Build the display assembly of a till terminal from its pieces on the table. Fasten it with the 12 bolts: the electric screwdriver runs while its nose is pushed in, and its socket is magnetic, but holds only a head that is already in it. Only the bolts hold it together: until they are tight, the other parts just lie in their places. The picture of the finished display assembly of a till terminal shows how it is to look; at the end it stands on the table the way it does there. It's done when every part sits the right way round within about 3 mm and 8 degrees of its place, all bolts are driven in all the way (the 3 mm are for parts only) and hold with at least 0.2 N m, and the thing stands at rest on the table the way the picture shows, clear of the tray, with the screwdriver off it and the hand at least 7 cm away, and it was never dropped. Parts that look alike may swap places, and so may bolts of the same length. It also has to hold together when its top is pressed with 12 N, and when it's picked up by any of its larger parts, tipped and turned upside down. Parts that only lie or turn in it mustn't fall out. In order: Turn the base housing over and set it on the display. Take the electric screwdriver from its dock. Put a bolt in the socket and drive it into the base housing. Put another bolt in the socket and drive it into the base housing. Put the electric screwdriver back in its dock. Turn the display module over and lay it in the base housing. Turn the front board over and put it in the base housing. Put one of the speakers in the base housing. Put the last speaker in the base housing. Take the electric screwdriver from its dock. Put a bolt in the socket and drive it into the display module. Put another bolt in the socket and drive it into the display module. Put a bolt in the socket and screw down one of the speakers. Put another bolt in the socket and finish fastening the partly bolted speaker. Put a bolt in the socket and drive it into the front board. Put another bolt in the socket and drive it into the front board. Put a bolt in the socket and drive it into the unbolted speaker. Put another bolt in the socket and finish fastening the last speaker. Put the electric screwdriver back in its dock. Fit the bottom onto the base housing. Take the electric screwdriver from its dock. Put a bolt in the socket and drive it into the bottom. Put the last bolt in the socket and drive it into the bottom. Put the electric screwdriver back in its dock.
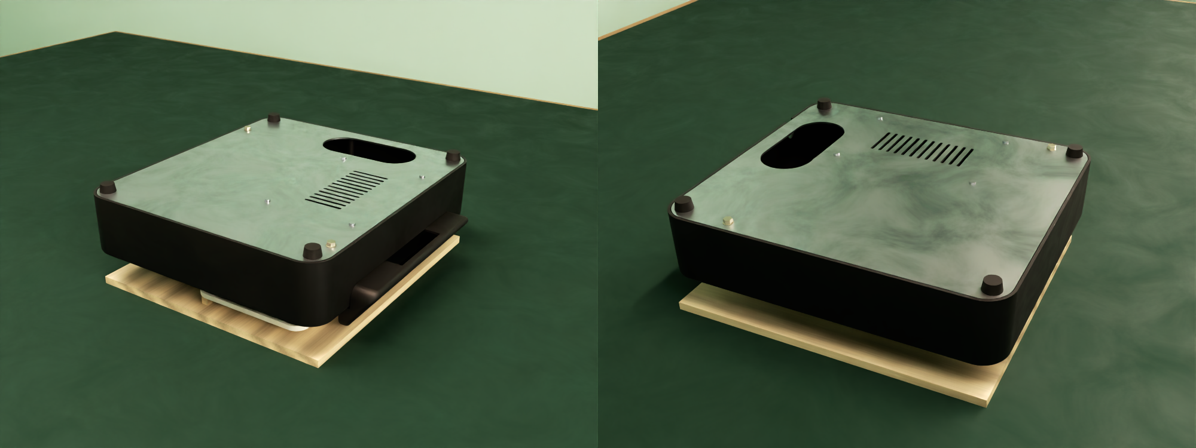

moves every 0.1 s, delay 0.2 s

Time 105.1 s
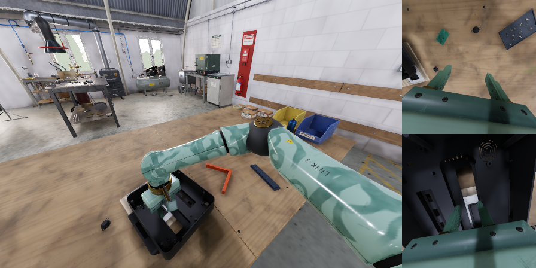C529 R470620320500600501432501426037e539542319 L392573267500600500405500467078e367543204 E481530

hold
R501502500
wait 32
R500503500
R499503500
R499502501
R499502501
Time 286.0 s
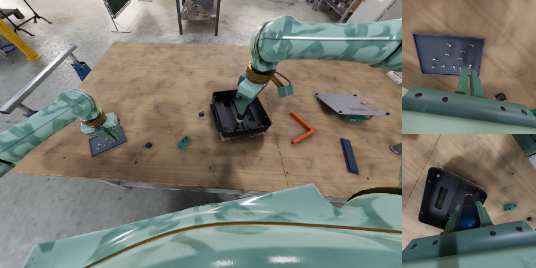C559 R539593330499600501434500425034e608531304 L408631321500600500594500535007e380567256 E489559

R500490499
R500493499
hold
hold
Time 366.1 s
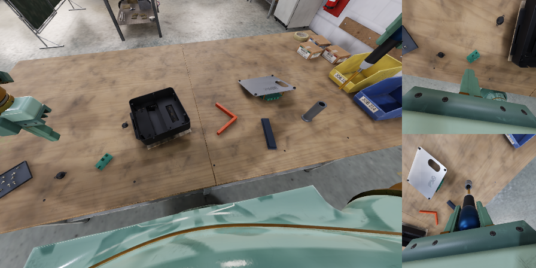C559 R631550350499600498589500454035e624524285 L396585297500600499598500518000e365543233 E489559

E380443
E367437
E369438
E386446
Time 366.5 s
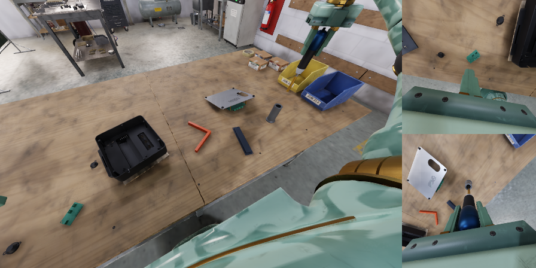C550 R587553384500600498599500485035e601527320 L381588258500600499587500549000e372546187 E470550

E417460
hold
hold
hold
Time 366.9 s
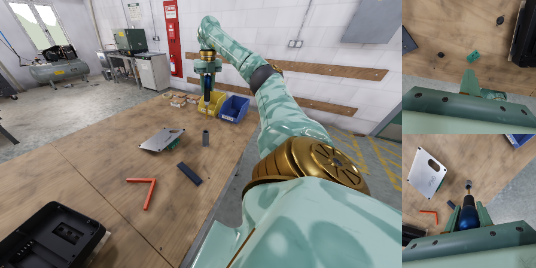C536 R501558404501600498594500535035e545532355 L383593194501600499553500585000e409551128 E441537

hold
hold
hold
hold
hold
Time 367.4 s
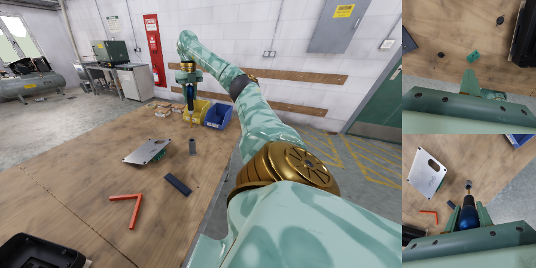C534 R489559403501600498591500542035e536532358 L386594185501600499546500589000e417552121 E437535

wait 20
R501501499
R501504498
R500513496
R500523495
R501532496
R502538498
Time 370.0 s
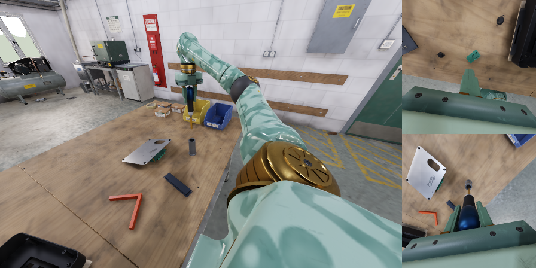C534 R489562403501600498591500542035e537534358 L386594185501600499546500589000e417552121 E437535

R501543499
R499546500
R499544500
R501539500
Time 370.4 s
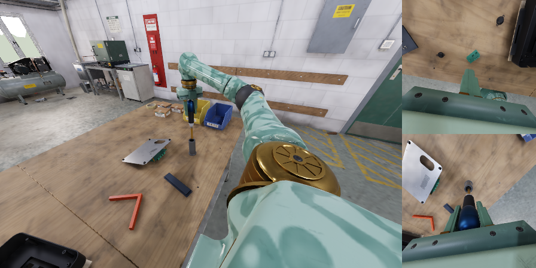C534 R489578402501600498591500542035e542541358 L386594185501600499546500589000e417552121 E437535

R502530500
R502522500
R501514500
R501507500
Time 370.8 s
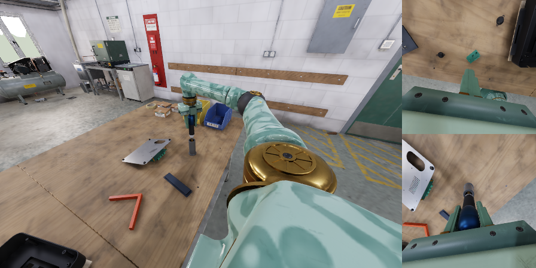C534 R489595402501600498591500542035e544545357 L386594185501600499546500589000e417552121 E437535

R501502500
R501500499
hold
hold
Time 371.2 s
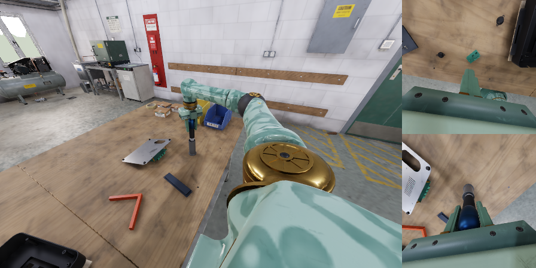C534 R489600402501600498591500542035e545546357 L386594185501600499546500589000e417552121 E437535

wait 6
R501500499
R500501499
R500502499
R500502499
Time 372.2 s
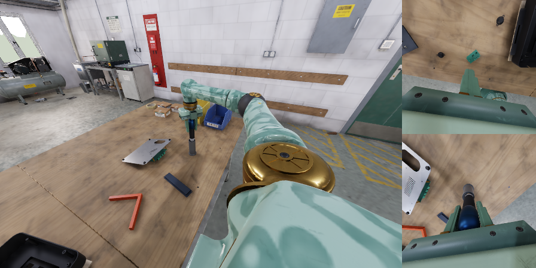C534 R489600402501600498591500542035e545547357 L386594185501600499546500589000e417552121 E437535

R500501499
R501500499
hold
R501499500
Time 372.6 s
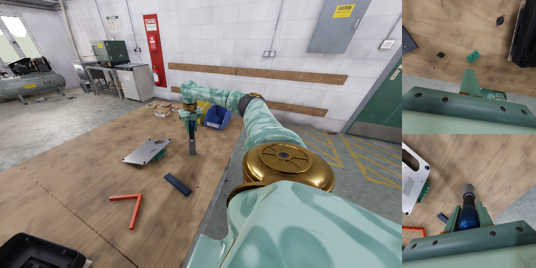C534 R489602402501600498591500542035e545547357 L386594185501600499546500589000e417552121 E437535

hold
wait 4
R501500500500500500537
hold
hold
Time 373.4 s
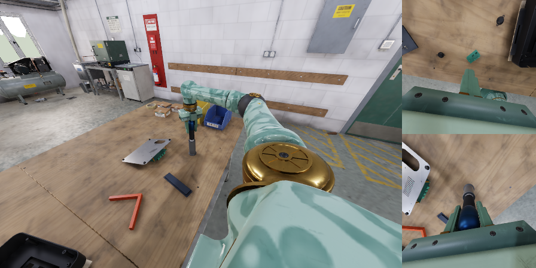C534 R489602402500600498591500542035e545547357 L386594185501600499546500589000e417552121 E437535

hold
hold
hold
hold
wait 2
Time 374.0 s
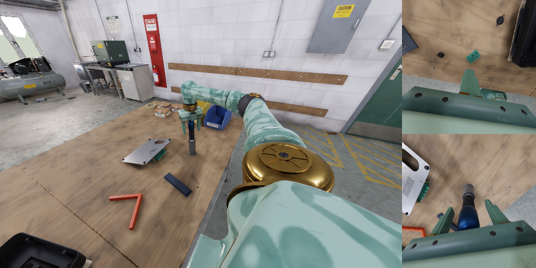C534 R489602402501600498591500542072e545547357 L386594185501600499546500589000e417552121 E437535

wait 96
R500496499
R500491499
R500481499
R501470499500500500486
R500460498
R499455497500499499478
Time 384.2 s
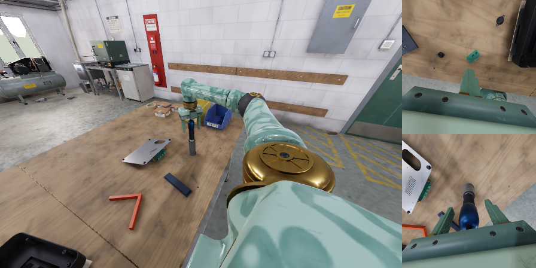C534 R489598401500600498591501542072e545546357 L386594185501600499546500589000e417552121 E437535

R497460491500498499500e496487501
R494471482500496500500
R491486472500494500500
R488501464500491500500
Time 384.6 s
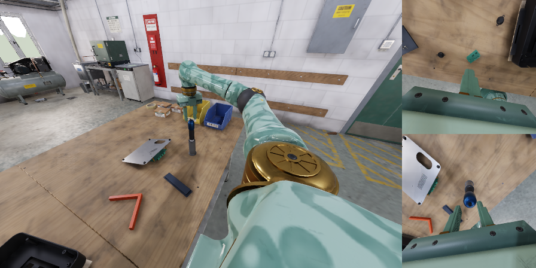C534 R488581400501600498590500543037e544542358 L386594185501600499546500589000e417552121 E437535

R487514460500490500500
R487523458499489500500
R488529458499490500500
R489532460499490500500
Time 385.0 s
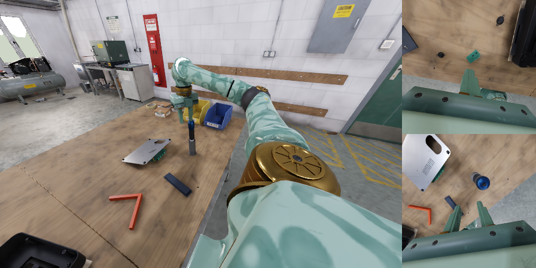C534 R483579386501600500585500553037e547541357 L386594185501600499546500589000e417552121 E437535

R490535463499491501500
R490538465499491501500
R489540467500491501500
R488540467500492500500
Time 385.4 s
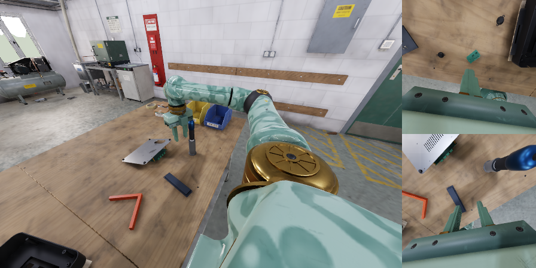C534 R478593369501600499576500565037e549544357 L386594185501600499546500589000e417552121 E437535

R489537470500493500500
R491533475500494501500
R494525481499495501500
R496516487500497501500
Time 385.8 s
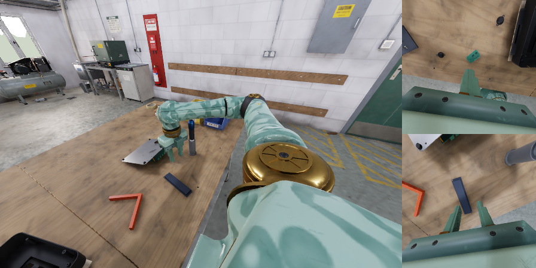C534 R474609356501600500568499573037e545548357 L386594185501600499546500589000e417552121 E437535

R498508493500498501500
R499503497
hold
hold
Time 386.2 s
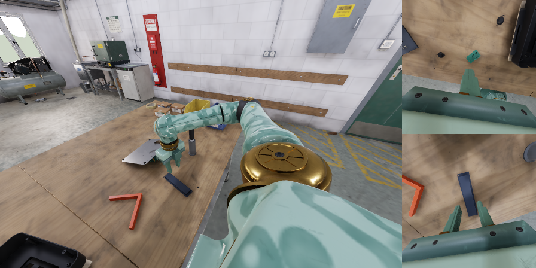C534 R471617350500600500564500577037e543551358 L386594185501600499546500589000e417552121 E437535

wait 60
R501501499
R502505499
R503512498
R505522497500501499500
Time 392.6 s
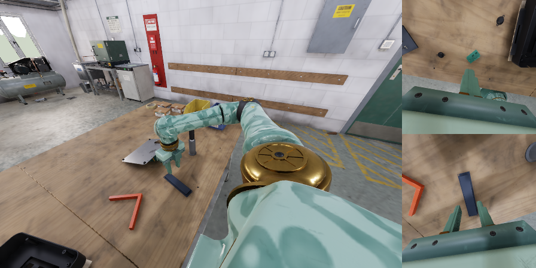C534 R471618350500600499564501577037e543551358 L386594185501600499546500589000e417552121 E437535

R506531496e497505500
R505535496
R502533496
R501528497
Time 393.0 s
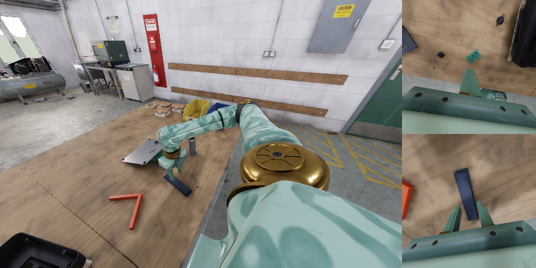C534 R473628349501600499565500576037e542553358 L386594185501600499546500589000e417552121 E437535

R500521499
R500512499
R500506499
hold
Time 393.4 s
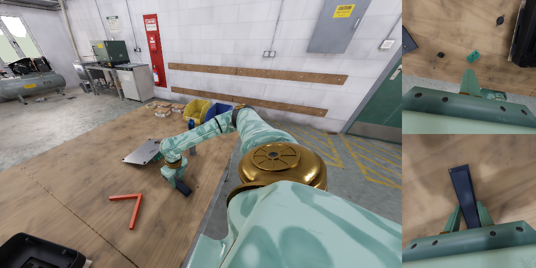C534 R473640348501600499565500576037e540556357 L386594185501600499546500589000e417552121 E437535

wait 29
R500499500
R499498500
R499498501
hold
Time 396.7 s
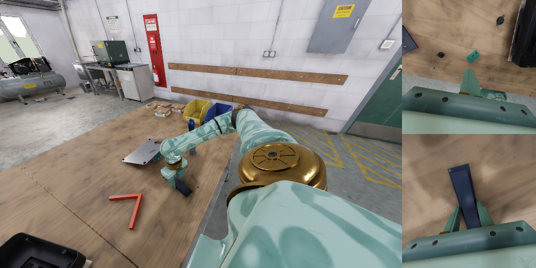C534 R473640348501600499565500576037e539557357 L386594185501600499546500589000e417552121 E437535

hold
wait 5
R500499499500500500464
hold
R500500500
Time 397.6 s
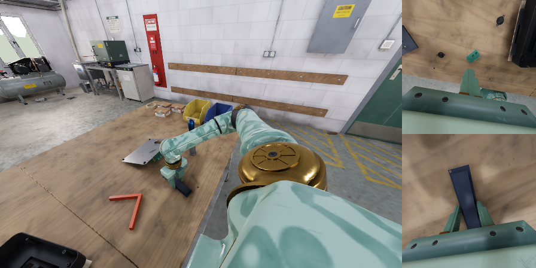C534 R473640348501600499565500576037e539557357 L386594185501600499546500589000e417552121 E437535

hold
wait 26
L501499500500500500517
R500497500 L502499502502500499500
R500493500 L504498506504500498533
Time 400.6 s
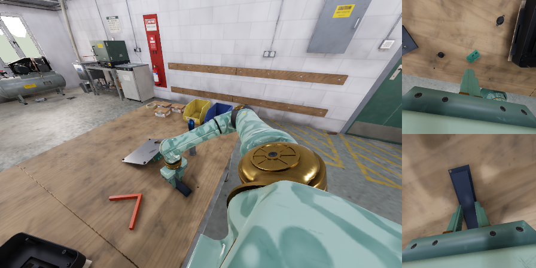C534 R473640348501600499565500576028e539557357 L386594185501600499546500589000e417552121 E437535

R500483499 L506496512507500496500
R501473499 L509494518511500495515
R497466495497504500500 L512493523515500493500
R493463490494510501500 L515493526518500491506
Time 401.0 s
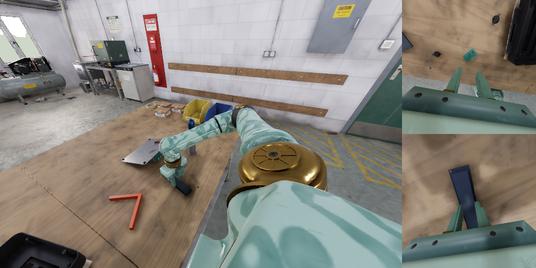C534 R473637348501600499565500576028e540556357 L388593188504600505546494589033e417552121 E437535

R485465483490518502500 L516493528519500490500
R479470476486526502500 L517492529519500491500
R474475470482532501500 L517491530519500491500
R472477467479536501500 L515490529520500490500
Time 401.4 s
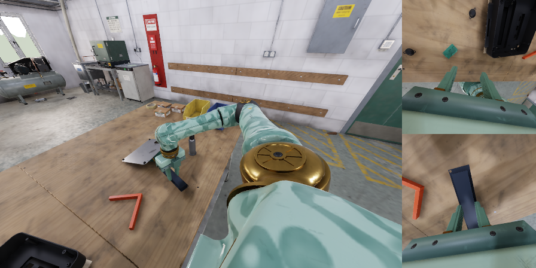C534 R470622344498600492575507566028e541552358 L394590199516595528544467584054e418553120 E437535

R471478464477537499500 L514490529520500490500
R472479463476536497500e489497501 L514490530519500491500
R472478463474535494500 L515490530519500491500
R472477464473534492500 L515490529520499490500
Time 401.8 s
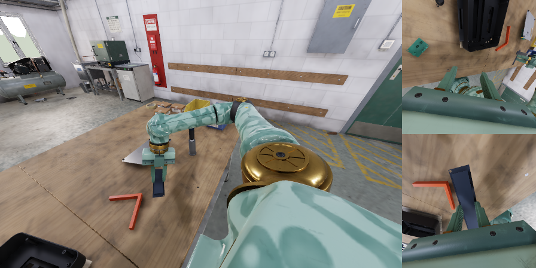C534 R458612330487593467597519517028e536551358 L400587211528580553537440571054e419556120 E437535

R472478464472532489500 L515489528520499490500
R472479465471531487500 L515487528519500491500
R471479467470529486500 L514488528519500491500
R471477468469526484500 L515491528519500490500
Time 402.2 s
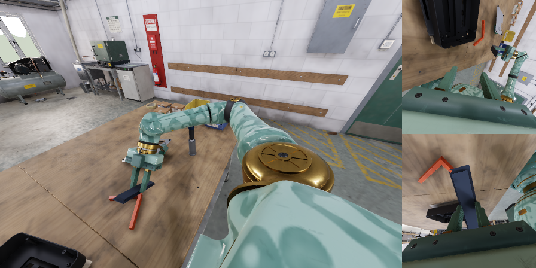C534 R446602315475578443593503463028e531551359 L406582224538558572527419551054e419561121 E437535

R472476467468524482500 L515491528519500490500
R472475465468522480500 L515489528519500491500
R472475465467519479500e479517495 L514489528518499492500e506540520
R472475466466517478500e479528491 L513490527517499492500e510544524
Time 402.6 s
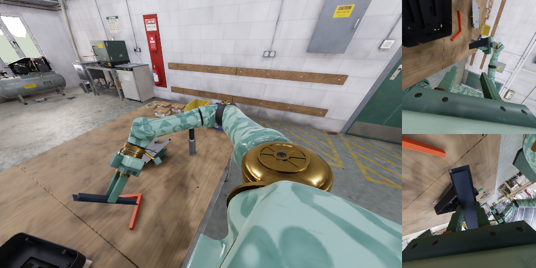C534 R433593301465556425568460439028e523554358 L413578236544531584514405527054e420570125 E437535

R472475467465514477500e479537487 L512492525513500493500e509539526
R472475468465511477500e477540483 L511493523508500496500
R474477470468508478500e478539480 L510496520504500498500
R476479474471507480500e480536479 L509498517502499499500
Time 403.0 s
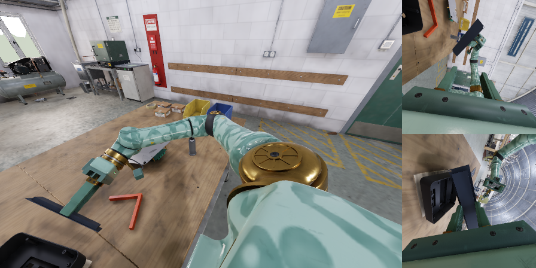C534 R421582287459528413533416457028e514564354 L418574247546505589503400504054e422587134 E437535

R482485480478505485500e486529482 L508500512
R489492487486503491500e492521486 L506500507500500500500
R495496494493502496500 L502499503
hold
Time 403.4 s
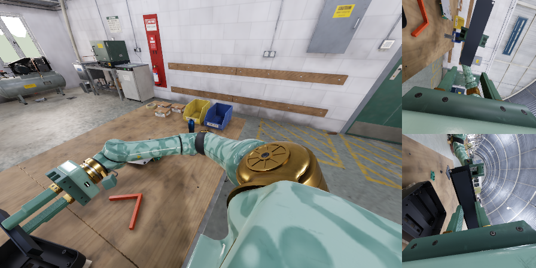C534 R411573276455504411503400494028e505578346 L422573255546500589501400500054e422591140 E437535

hold
hold
hold
hold
hold
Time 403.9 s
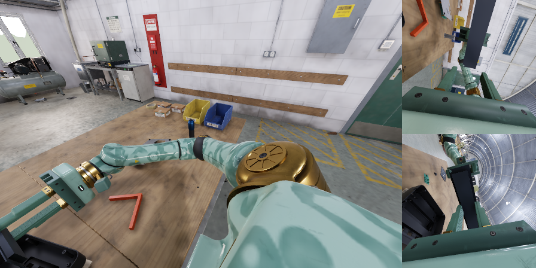C534 R410573274454500411500400500028e504581345 L422573256546501589501400500054e422591141 E437535

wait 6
E503500
E518501
E544502
E575503
E606504
E632504
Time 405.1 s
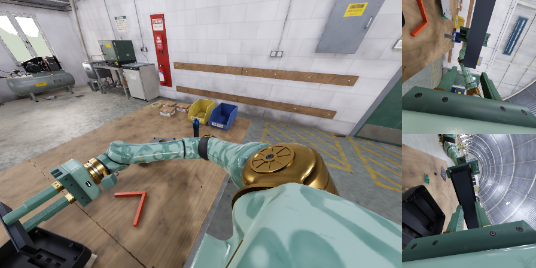C534 R413573280448500415500400500028e512581344 L424573261551501586501400500054e416591146 E441535

E650505
E659506
E659506
E650505
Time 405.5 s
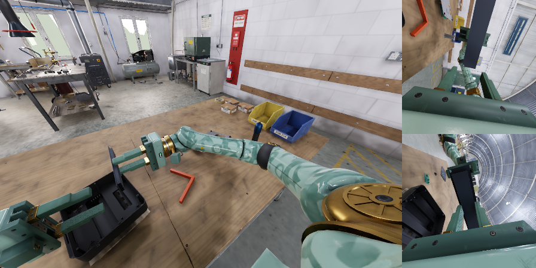C535 R449572316413500451500400500028e567580324 L450573294587501550501400500054e387591198 E470536

E632504
E606504
L500499499 E574503
hold
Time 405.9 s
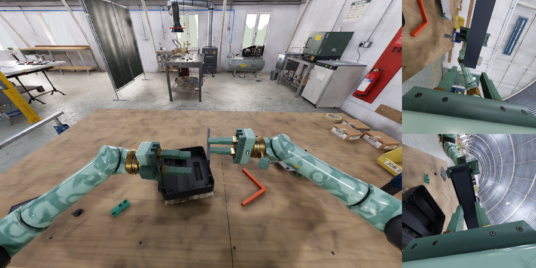C537 R513572329401500514500400500028e611580264 L500572311599501487501400499054e392591273 E507537

hold
hold
hold
hold
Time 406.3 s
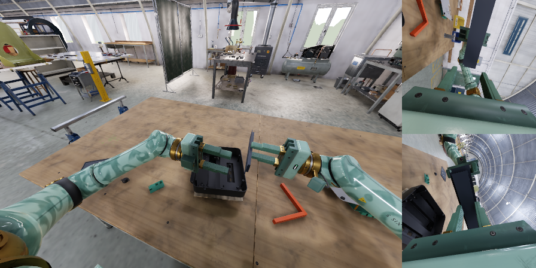C537 R538572323407500538500400500028e617580236 L521572309593501463500400499054e407590299 E522538

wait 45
L501500499
L504500498
L509499496
L516499494
L519499494500499500500
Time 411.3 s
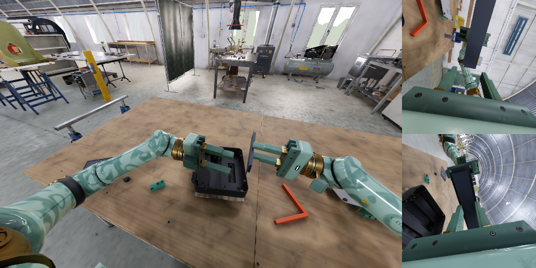C537 R539572323408500538500400500028e617580235 L522572308593501462500400499054e408591299 E522538

L519499494
L515500494
L510500495
L505500498
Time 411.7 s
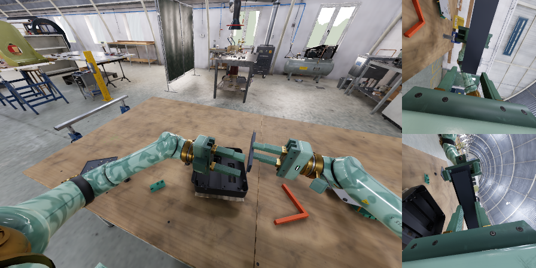C537 R539572323408500538500400500028e617580235 L529572306593501463500400499054e413592301 E522538

hold
L500500499
hold
hold
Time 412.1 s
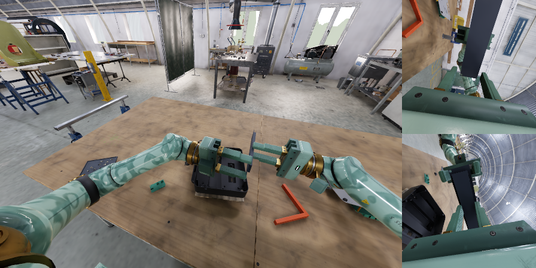C537 R539572323408500538500400500028e617580235 L532572305593501463500400499054e416593302 E522538

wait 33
L500499499500500499460
L500499499500500499460
L500499500500500500460
L500500500500500500490
L500500500500500500490
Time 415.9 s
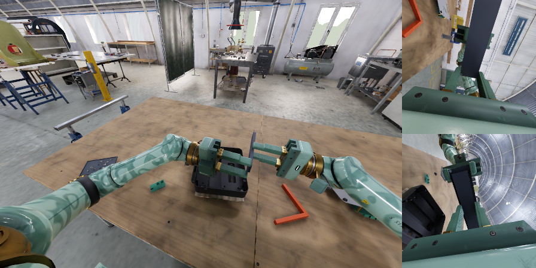C537 R539572323408500538500400500028e617580235 L532572305593500463499400499038e416593302 E522538

L500500500500500500490
hold
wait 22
R499499499500499500518
hold
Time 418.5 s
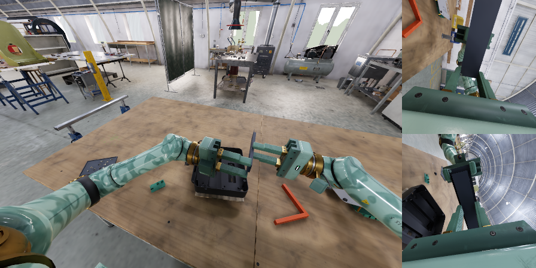C537 R539572323408500539500400500028e617580235 L532572305593500463499400499038e416593302 E522538

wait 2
R500500500
hold
R501500499
R504499497e500504496
